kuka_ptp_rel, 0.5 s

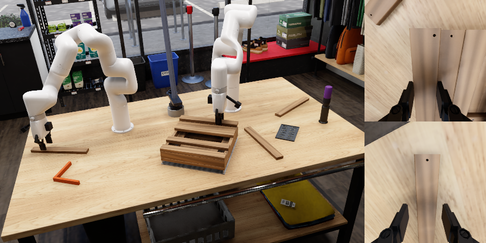R joints -23 12 -52 141 18 33 23, 160 -730 53, 0 0 -100, -92 39 0, 55. L joints 49 -15 -17 150 -6 44 92, 358 145 126, 0 0 -100, 82 -57 0, 37. Camera 1753 -376 946, -85 20 -49, 26 96 -6

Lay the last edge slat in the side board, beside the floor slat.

L: PTP_REL {A1 -0.01, A2 1.08, A3 -0.09, A4 0.37, A5 0.26, A6 -1.43, A7 -0.26}
L: GRIP(27.7)
